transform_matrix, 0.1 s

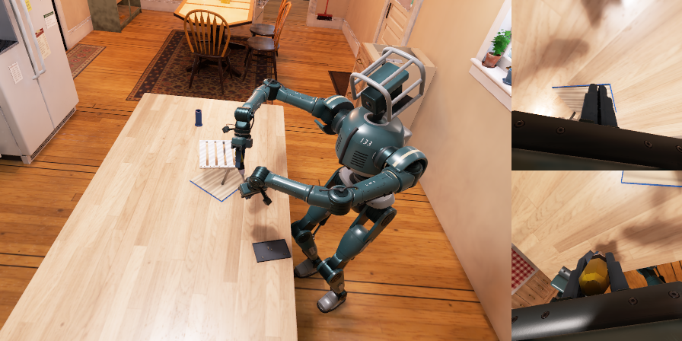R 533 -199 272, 19 33 -93, -72 -60 -36, 28. L 529 -110 159, -5 -43 -90, 100 -3 -4, 2. Base. Camera 1070 781 1180, -41 -65 -64, -88 47 9
right matrix: 0.669 -0.719 0.188 0.533 -0.733 -0.598 0.325 -0.199 -0.121 -0.355 -0.927 0.272; gripper: 0.028
left matrix: 0.014 0.999 -0.047 0.529 0.905 -0.033 -0.425 -0.110 -0.426 -0.036 -0.904 0.159; gripper: 0.002
base: 0.000 0.000 0.000

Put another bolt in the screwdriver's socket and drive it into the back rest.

right matrix: 0.670 -0.718 0.189 0.533 -0.733 -0.597 0.326 -0.199 -0.122 -0.357 -0.926 0.273; gripper: 0.015
left matrix: 0.000 1.000 -0.018 0.528 0.907 -0.008 -0.422 -0.112 -0.422 -0.016 -0.906 0.162; gripper: 0.000
